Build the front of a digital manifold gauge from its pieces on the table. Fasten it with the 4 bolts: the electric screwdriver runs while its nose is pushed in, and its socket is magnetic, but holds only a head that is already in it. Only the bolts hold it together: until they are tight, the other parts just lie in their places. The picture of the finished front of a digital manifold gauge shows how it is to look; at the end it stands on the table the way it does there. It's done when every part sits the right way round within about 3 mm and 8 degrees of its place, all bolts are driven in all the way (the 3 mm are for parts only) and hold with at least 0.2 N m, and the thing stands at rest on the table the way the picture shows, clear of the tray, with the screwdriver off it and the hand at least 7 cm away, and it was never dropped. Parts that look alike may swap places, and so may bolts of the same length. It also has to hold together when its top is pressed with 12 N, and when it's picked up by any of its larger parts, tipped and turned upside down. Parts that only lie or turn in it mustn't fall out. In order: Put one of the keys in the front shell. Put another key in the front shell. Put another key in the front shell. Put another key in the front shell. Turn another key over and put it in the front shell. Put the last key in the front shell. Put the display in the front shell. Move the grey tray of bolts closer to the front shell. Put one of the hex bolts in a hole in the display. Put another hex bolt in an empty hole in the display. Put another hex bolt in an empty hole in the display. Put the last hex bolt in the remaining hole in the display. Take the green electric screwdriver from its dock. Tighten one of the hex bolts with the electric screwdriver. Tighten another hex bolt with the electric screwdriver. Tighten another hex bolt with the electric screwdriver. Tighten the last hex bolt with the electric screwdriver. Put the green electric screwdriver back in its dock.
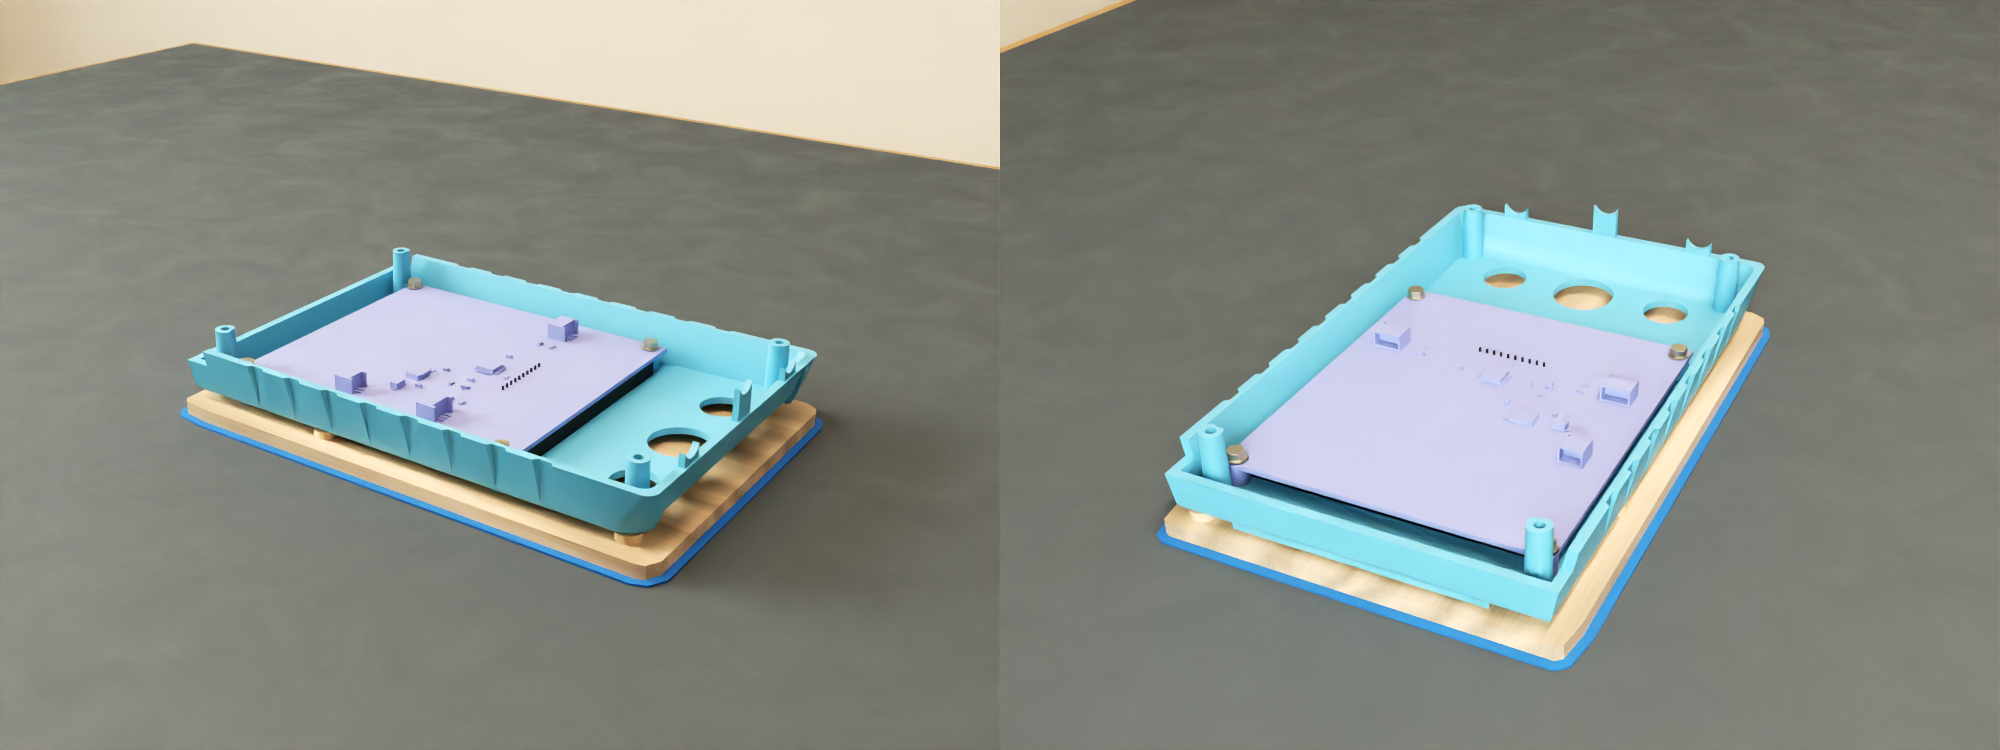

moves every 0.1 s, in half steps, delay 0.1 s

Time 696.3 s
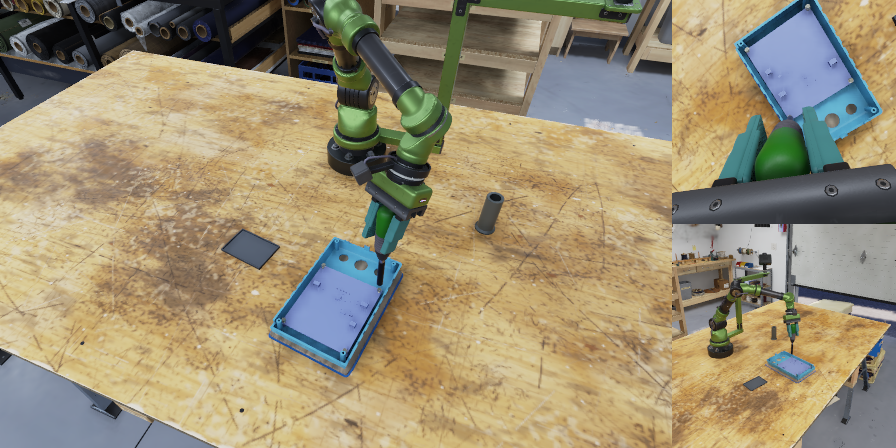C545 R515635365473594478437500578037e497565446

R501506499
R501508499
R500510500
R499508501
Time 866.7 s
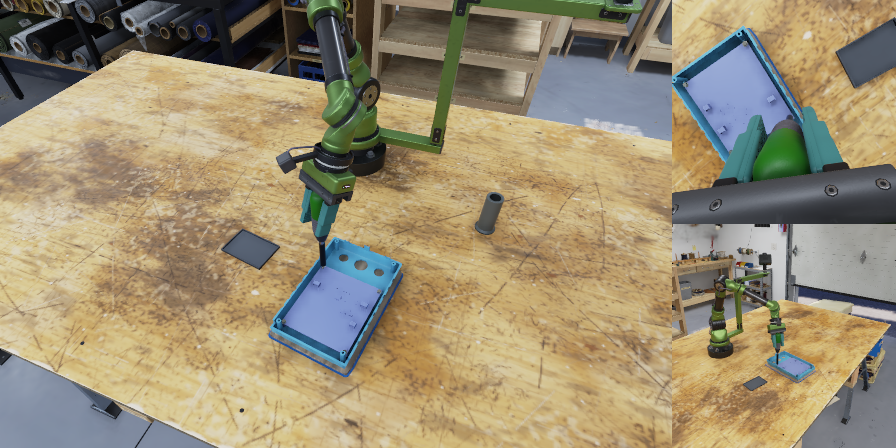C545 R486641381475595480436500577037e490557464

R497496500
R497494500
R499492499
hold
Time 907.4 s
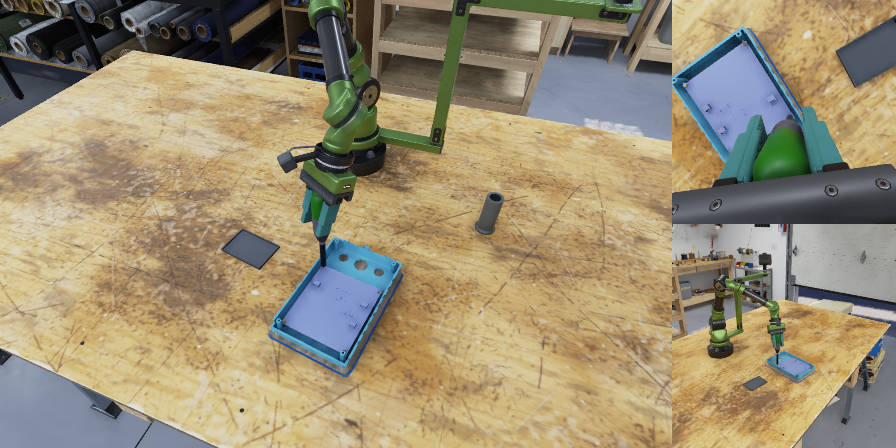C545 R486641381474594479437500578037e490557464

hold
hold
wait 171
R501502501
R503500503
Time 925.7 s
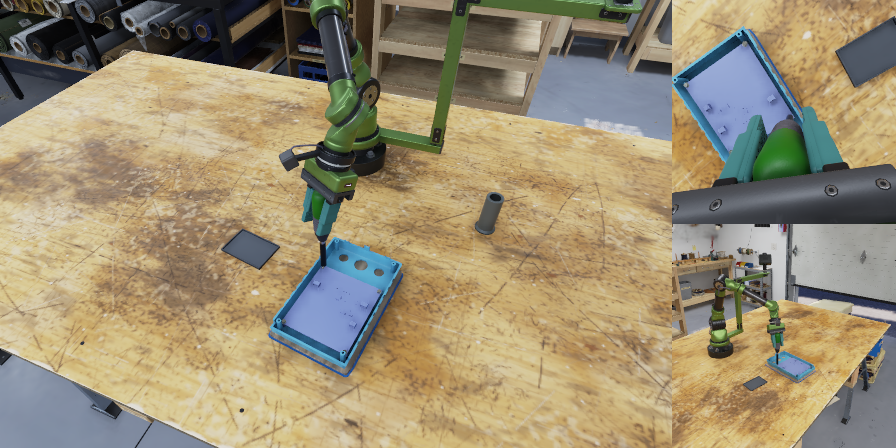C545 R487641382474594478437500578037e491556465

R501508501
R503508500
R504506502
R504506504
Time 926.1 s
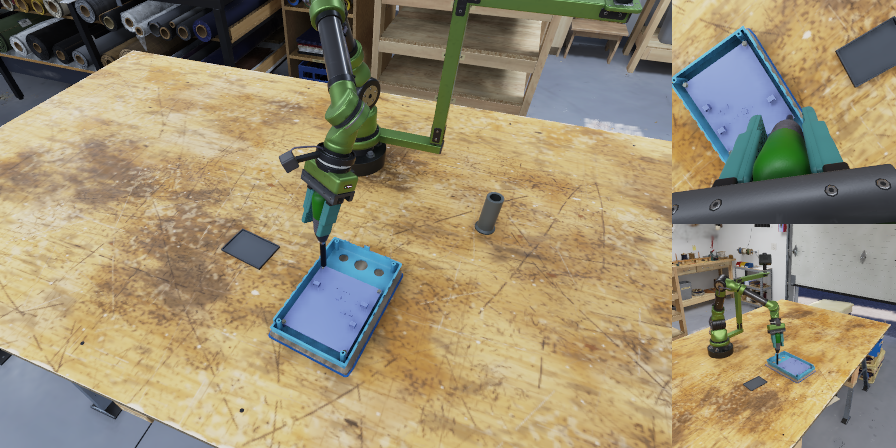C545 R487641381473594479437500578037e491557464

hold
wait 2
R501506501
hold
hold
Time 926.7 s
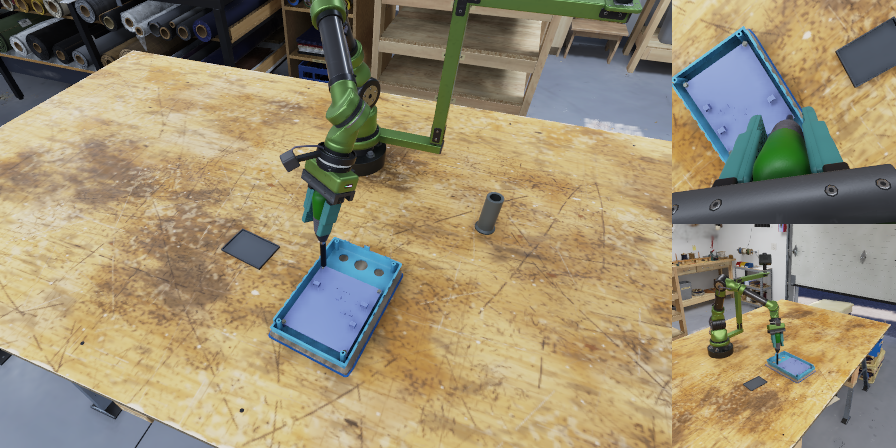C545 R487641381473594478437500578037e491557464

hold
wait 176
R501506501
R501504501
R500500500
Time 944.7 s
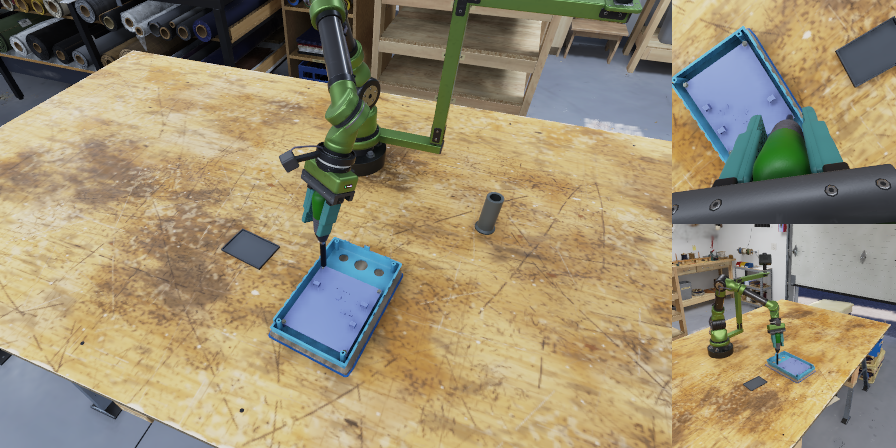C545 R487641381474594479437500578037e491557464

hold
R500500500
hold
R499500499
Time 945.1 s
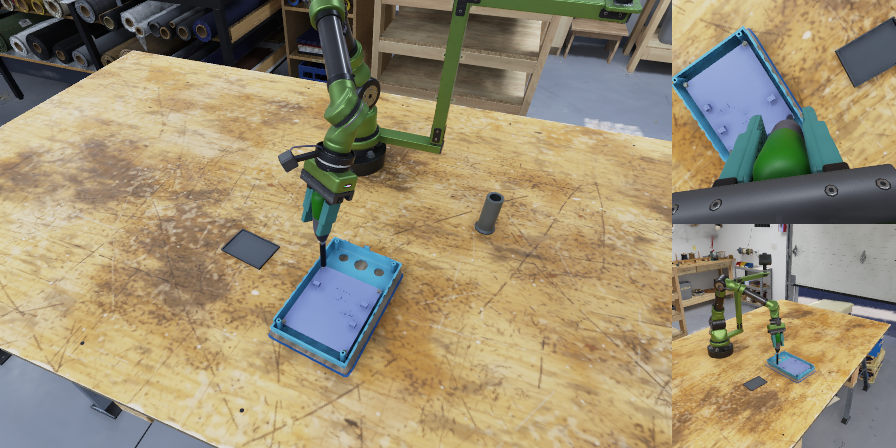C545 R487641381474594479437500578037e491557464

R497500500
R496500501
R496500501
R497500500
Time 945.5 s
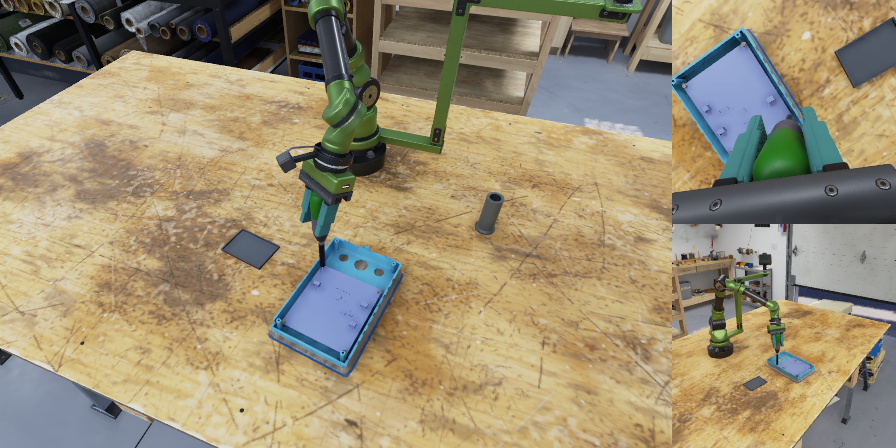C545 R486641381475594479437500578037e490557464

hold
hold
hold
R501498501
R503498503
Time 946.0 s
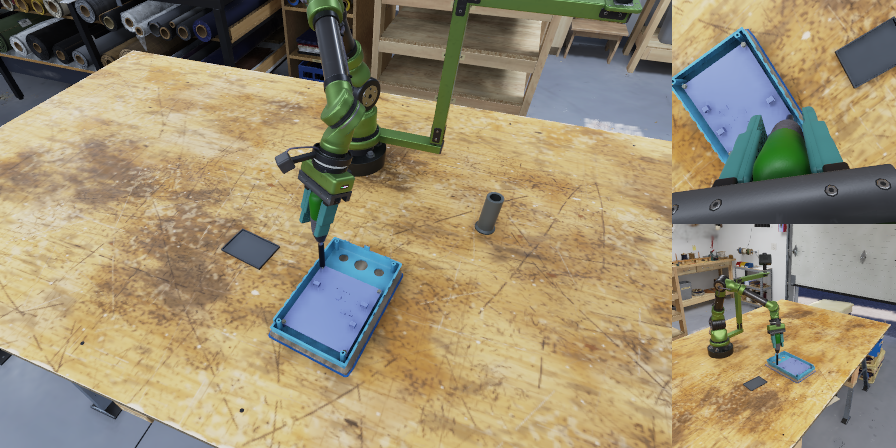C545 R486641381475595479437500578037e490557464

hold
R503498500
R501500499
hold
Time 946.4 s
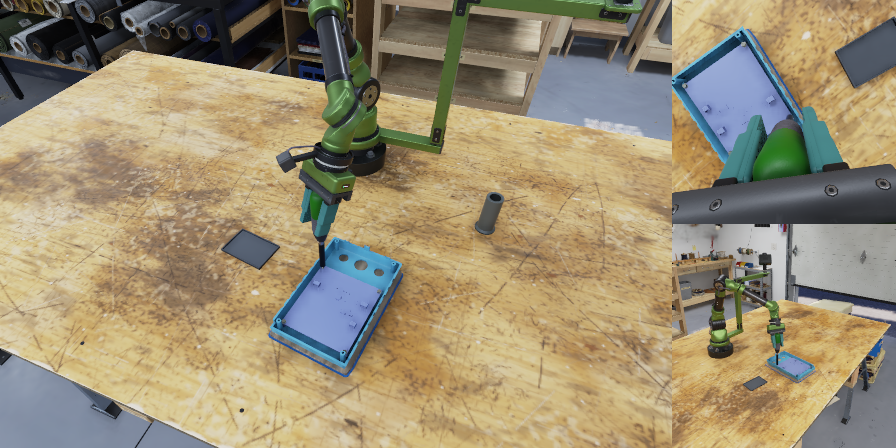C545 R486641381474594479437500578037e490557464

hold
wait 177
R501502501
R501504501
R501506501
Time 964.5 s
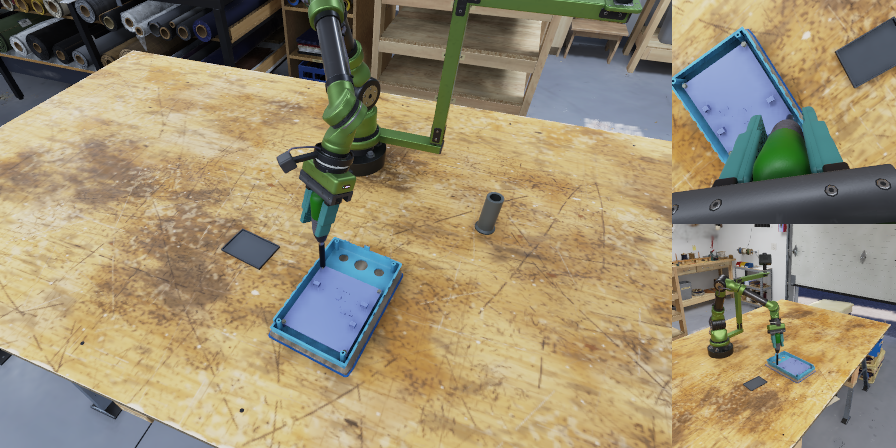C545 R486641381474594479437500578037e491557464

R500508500
R500508500
R501508501
hold
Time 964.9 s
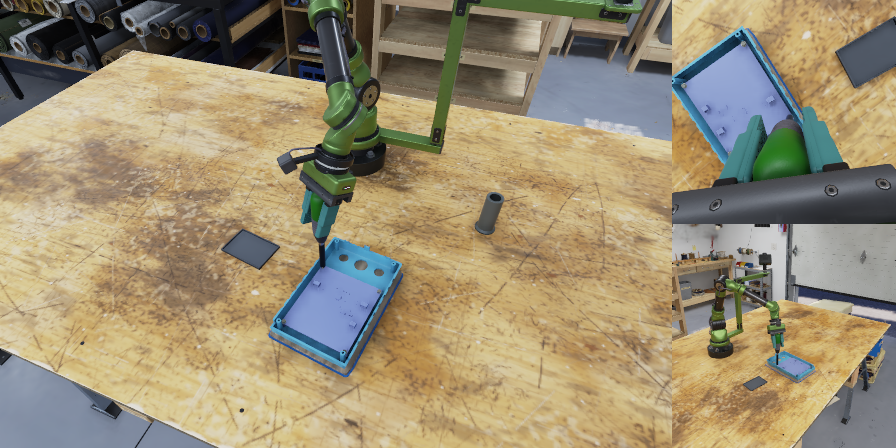C545 R486642381474594479437500578037e490557464

R500508503
hold
R499508501
R500508500
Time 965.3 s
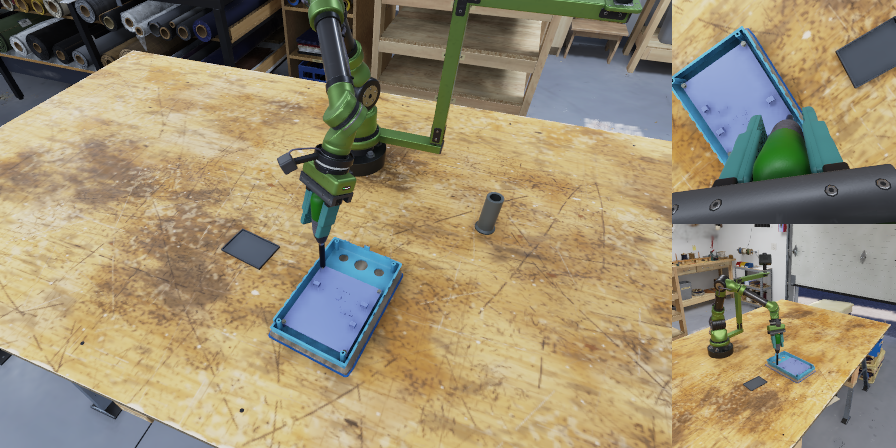C545 R486642381474594479437500578037e490557464

R501510501
R501510501
hold
R500510500
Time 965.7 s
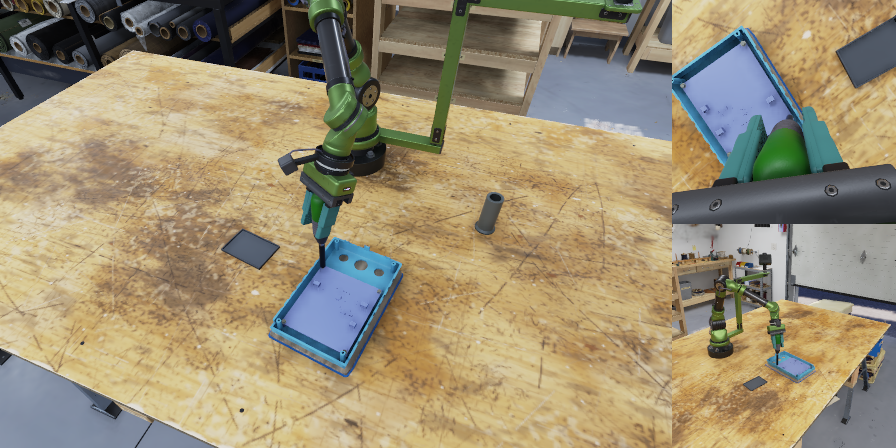C545 R486643381474594479437500578037e490557464

hold
hold
R500510500
hold
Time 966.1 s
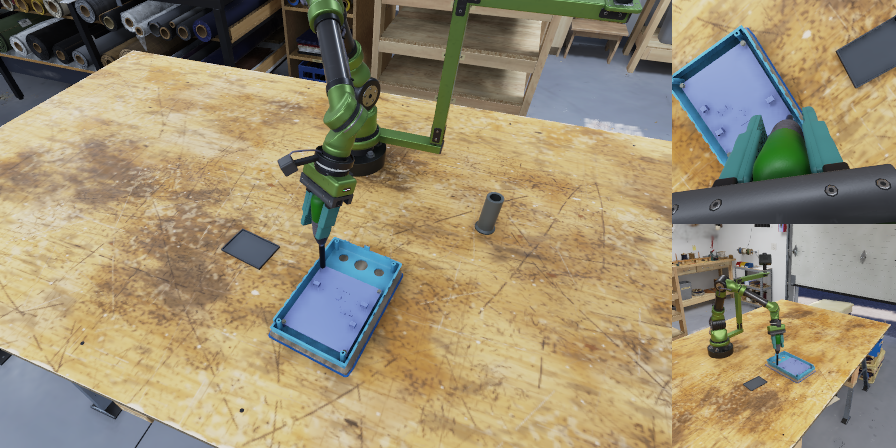C545 R486643381474594479437499578037e490557463

hold
R499510501
hold
hold
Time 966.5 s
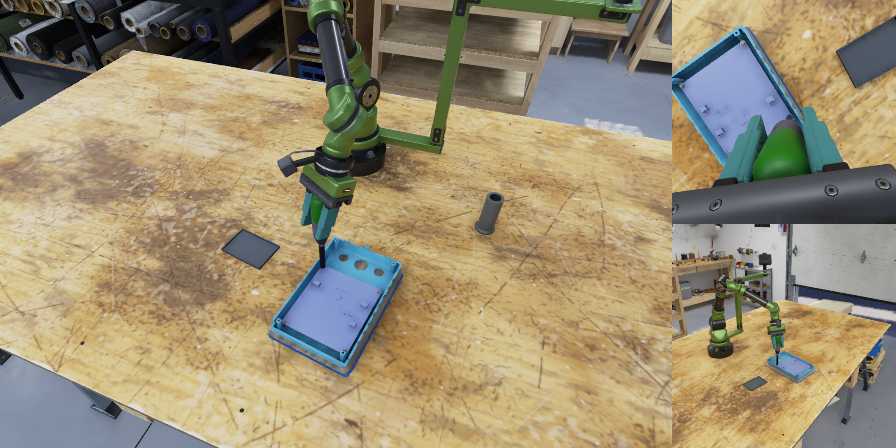C545 R486643381474594479437500577037e490557463

hold
R500510503
hold
R500510503
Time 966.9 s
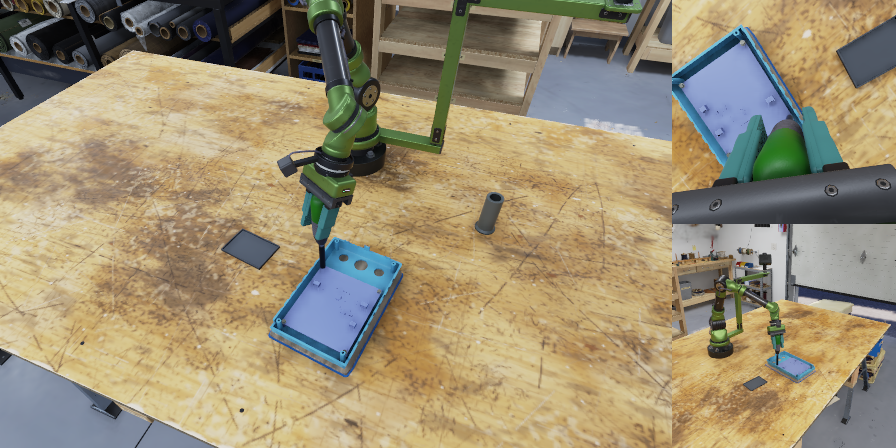C545 R486643381474594479437500577037e490557463

hold
hold
R501510501
R501512501
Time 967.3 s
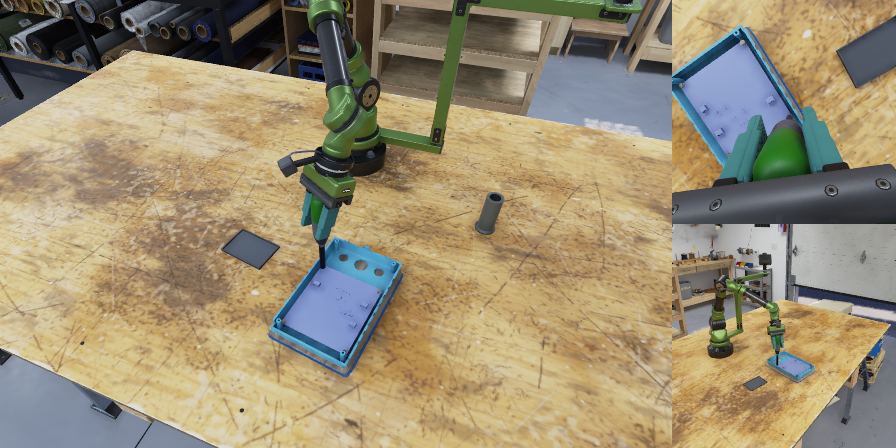C545 R486643381474594479437500577037e490557463

hold
R500512503
hold
hold
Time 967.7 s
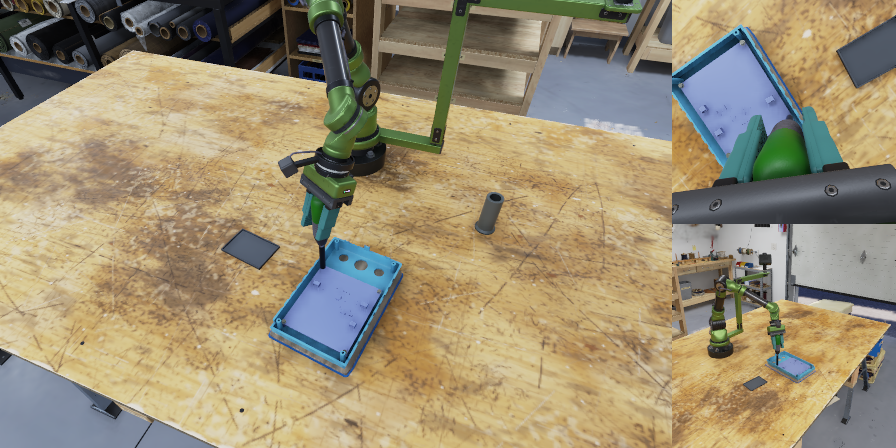C545 R486644381474594479437500577037e490557463

hold
R500512500
hold
hold
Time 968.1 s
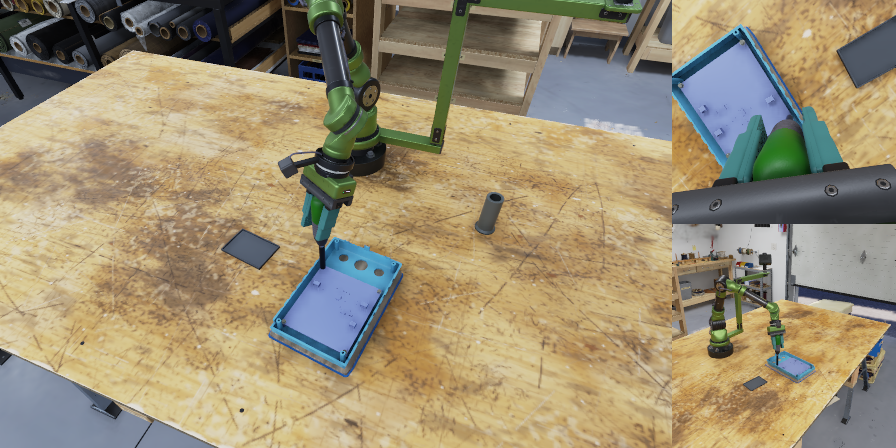C545 R486644381474594479437499578037e490557463

hold
hold
hold
hold
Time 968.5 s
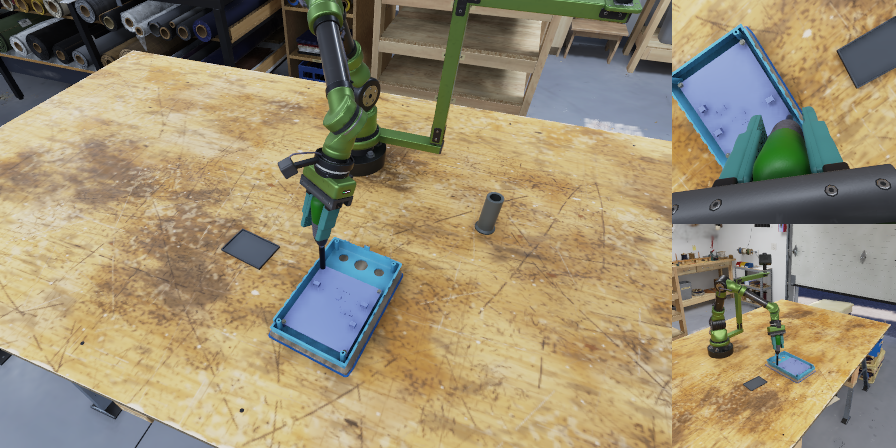C545 R486644381474594479437500577037e490557463

hold
hold
hold
hold
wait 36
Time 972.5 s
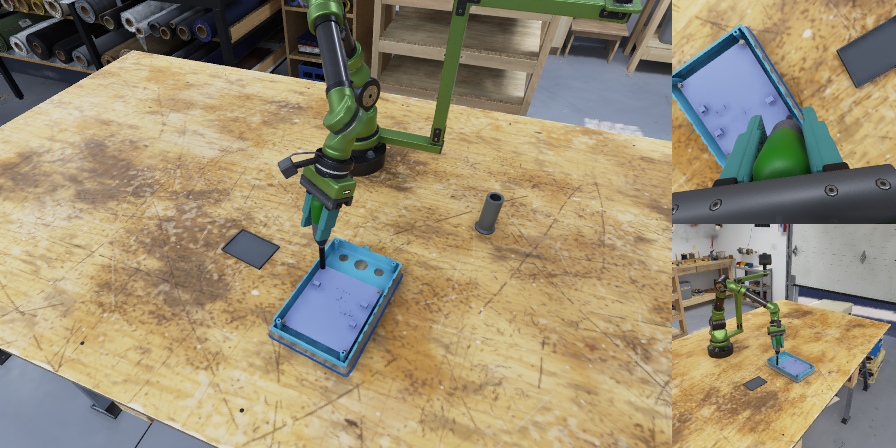C545 R486644381474594479437499578037e490557463

hold
hold
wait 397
R501508501
R501502501
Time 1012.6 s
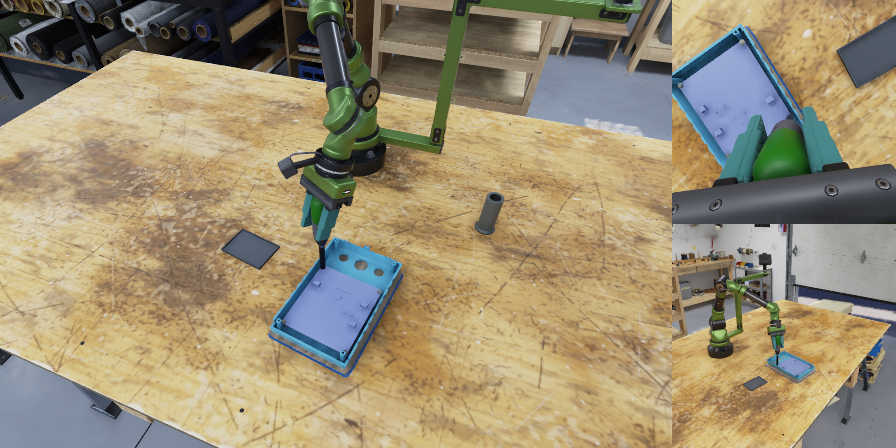C545 R486644381474594479437500578037e490557463

R501492501
R501480501
R503466500
R503444500
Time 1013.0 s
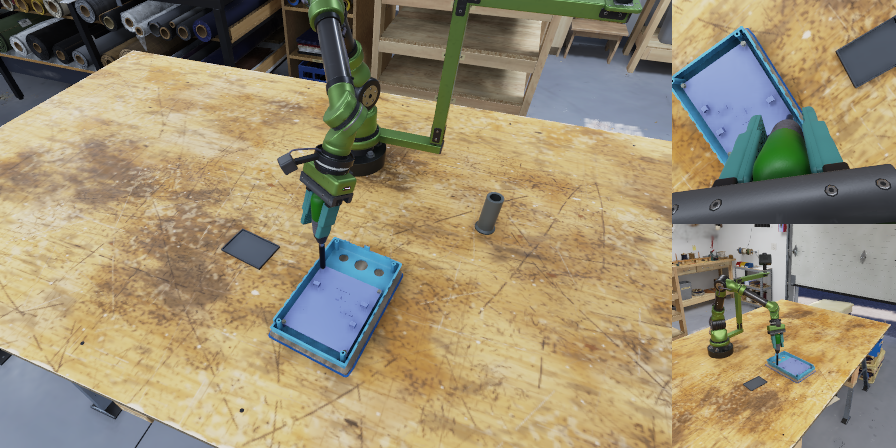C545 R486641381474594479437500578037e490557464

R514442506
R537450515
R561466523
R578480527
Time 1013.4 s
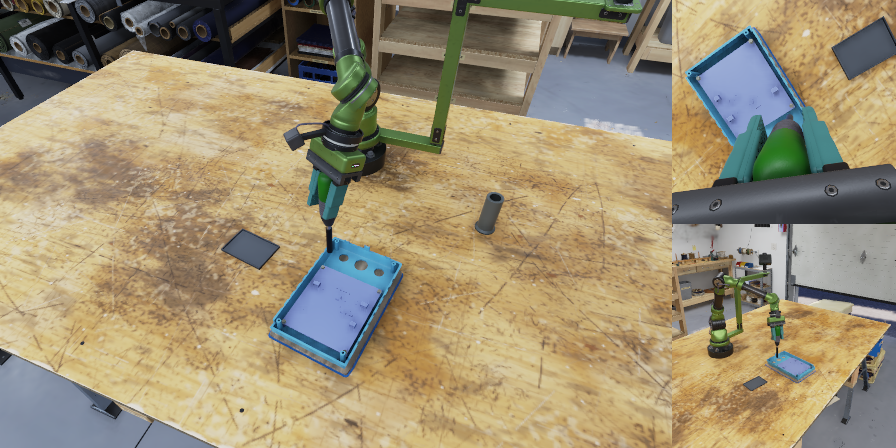C545 R492630383475594479437500578037e495554468

R585488529
R588492529
R586494531
R585492529
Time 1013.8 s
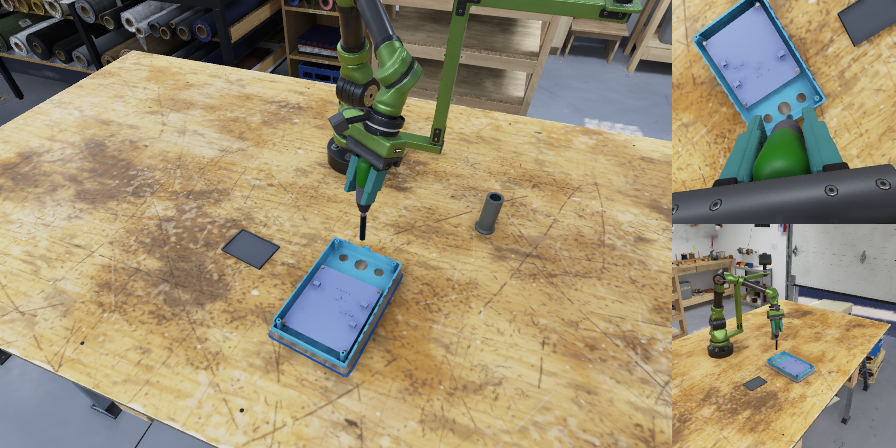C545 R512628390474594479437500578037e504552473

R585492529
R586490531
R587490532
R587490532
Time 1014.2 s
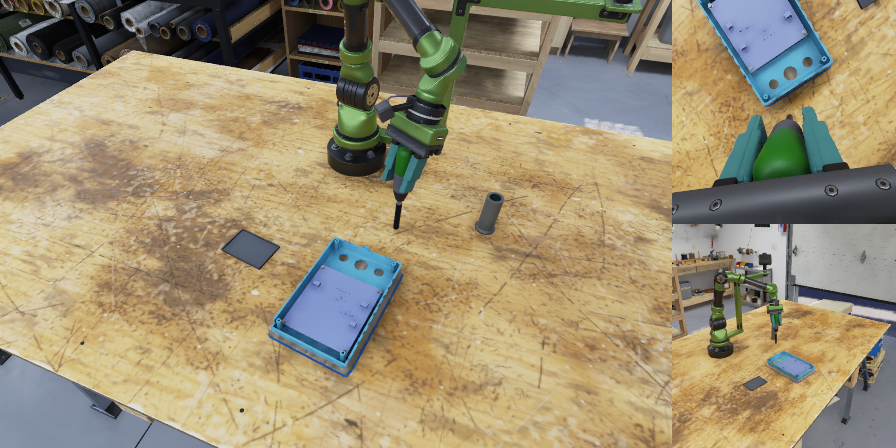C545 R530626397474594479437500578037e508551474

R587492532
R586494531e502508469
R586494531
R585492532
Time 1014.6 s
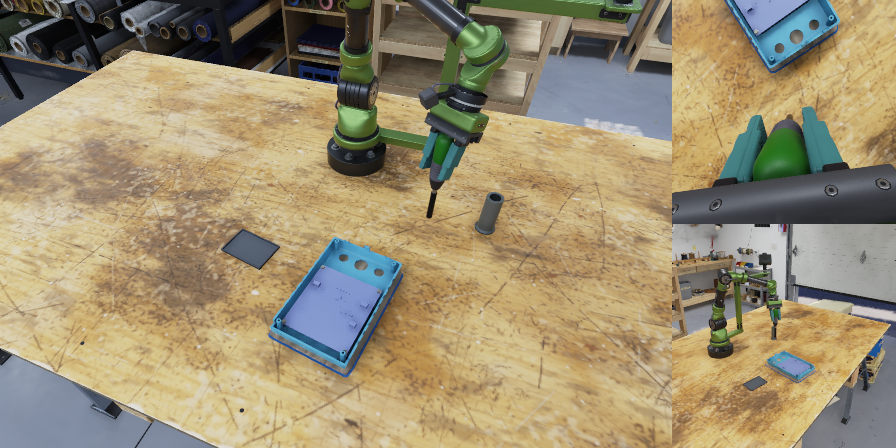C545 R546625403474594479437500578037e509552470

R585490532
R586490533
R587490532
R589492531
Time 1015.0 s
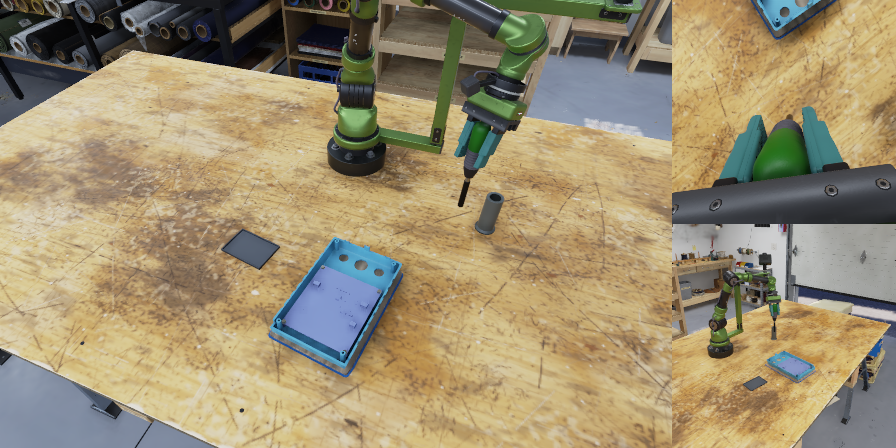C545 R565623410474594479437500578037e513555462

R581492527
R568492525
R551494519
R533498510
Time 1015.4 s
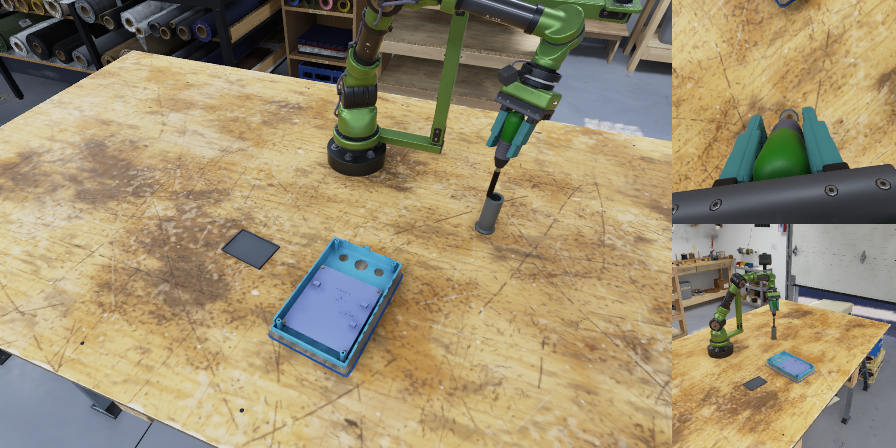C545 R581622415474594479437500578037e522559455

R515502505
R507500502
hold
R500498500
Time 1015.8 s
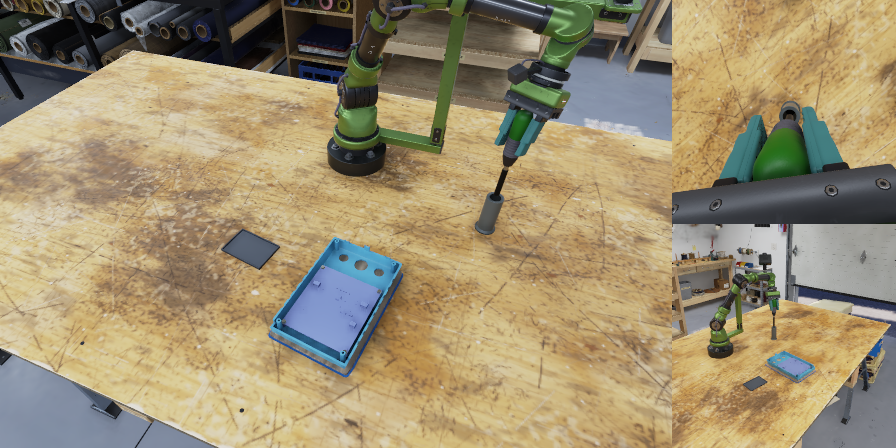C545 R584622416474594479437500578037e525560453

hold
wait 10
R500502500
R500510500
R501520499
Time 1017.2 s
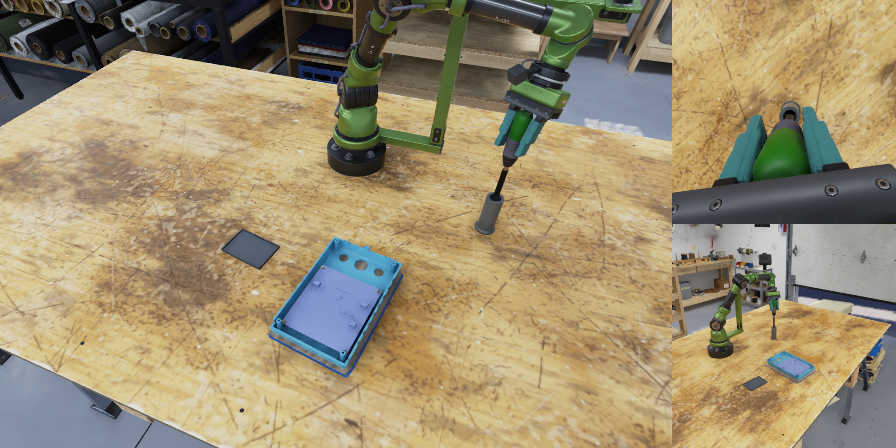C545 R584623416474594479437500578037e525560453

R501526499
R500530500
R499534501
R501540501
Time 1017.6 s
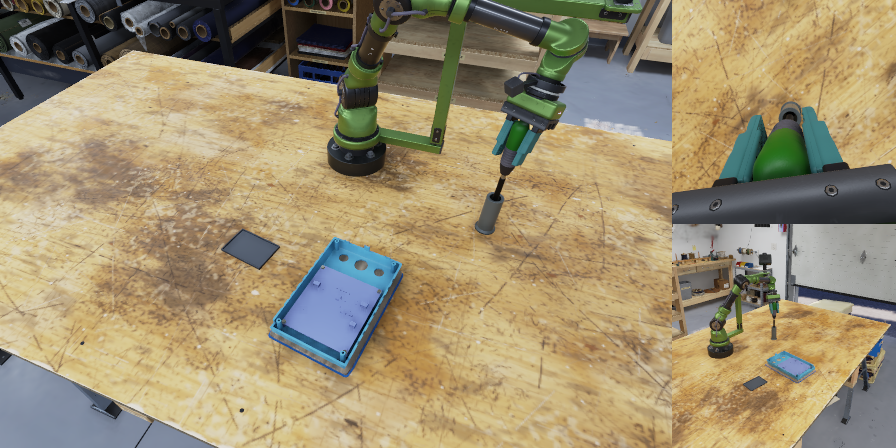C545 R584629416474594479437500578037e526561452

R501548501e500514476
R500552500
R499552499
R500546500
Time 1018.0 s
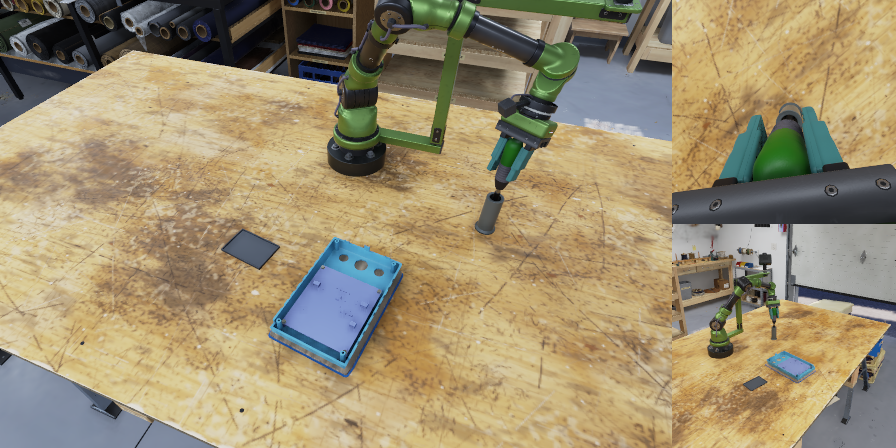C545 R584641416474594479437500578037e526565446

R501538501
R501528501
R500518500
R500508500
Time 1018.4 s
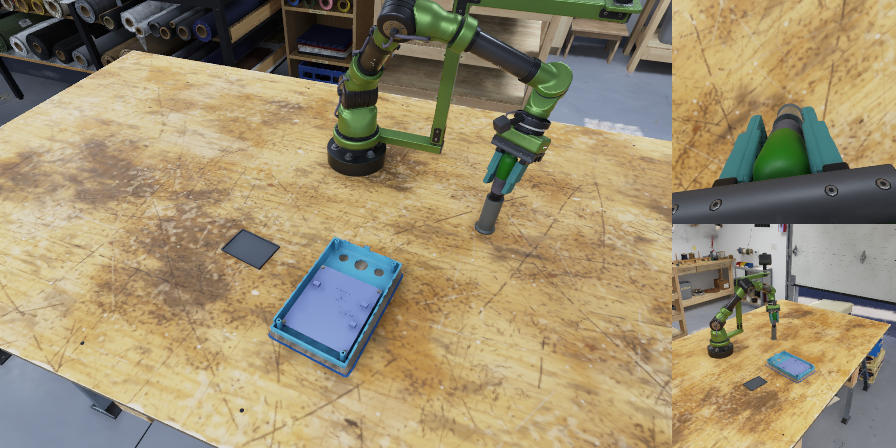C545 R584648416474594479437500578037e527567444

hold
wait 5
R503502500500500500514
R503502500500500500513
hold
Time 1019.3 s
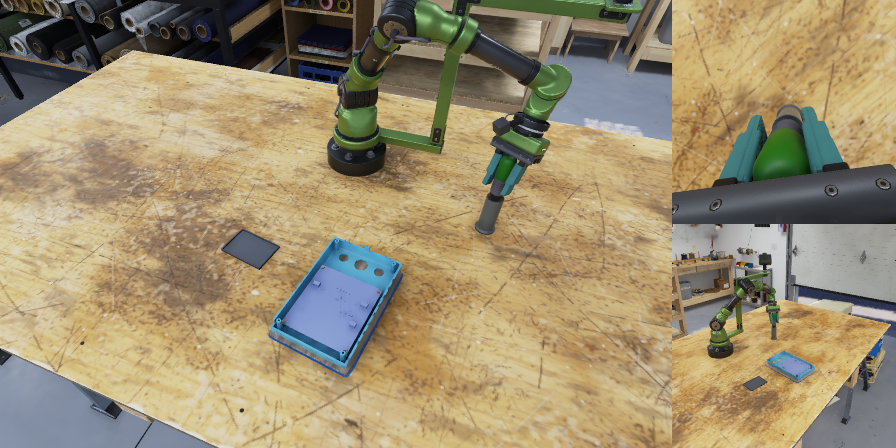C545 R584648416474594479437500578037e528567444

hold
hold
R499494501
R499486501
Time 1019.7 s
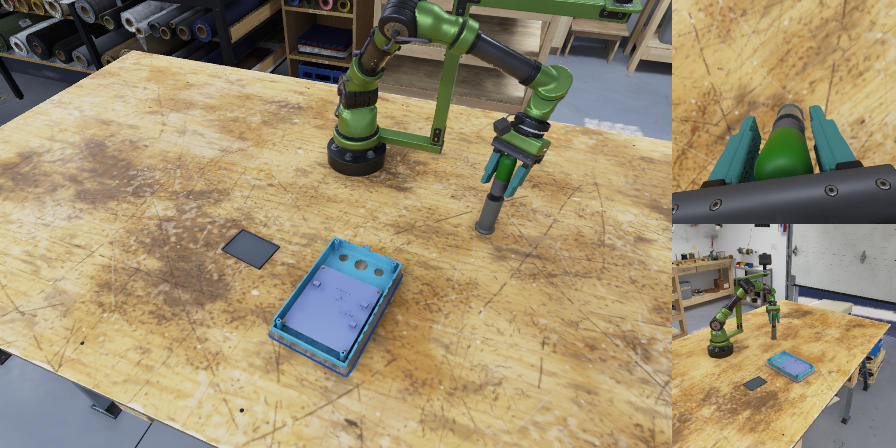C545 R584648416474594479437500578050e528567443

R499470499
R499454496
R499442499
R500438503
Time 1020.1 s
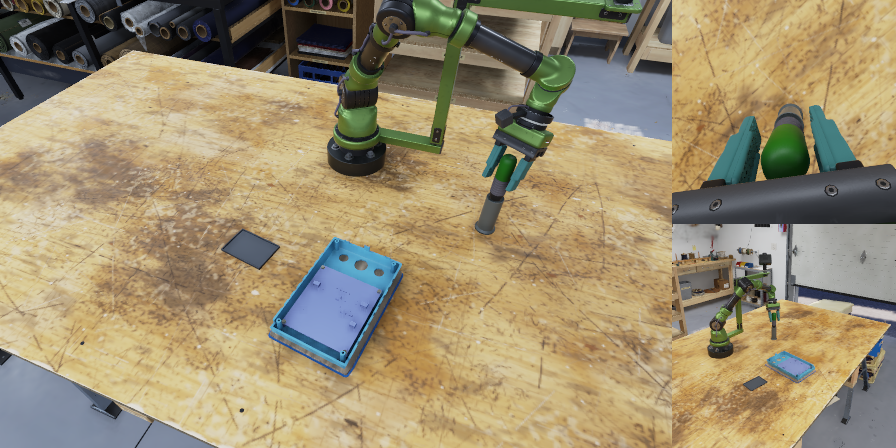C545 R584642416474594479437500578050e527565446

R500438503
R500440500e492488518
R499452499
R499468499500500500500
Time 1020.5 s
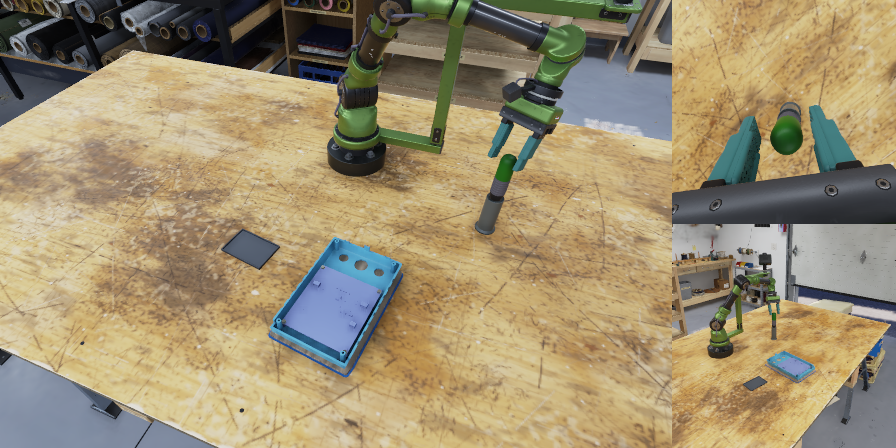C545 R584629416474594479437500578050e525562451

R500484500
R500494500
hold
hold
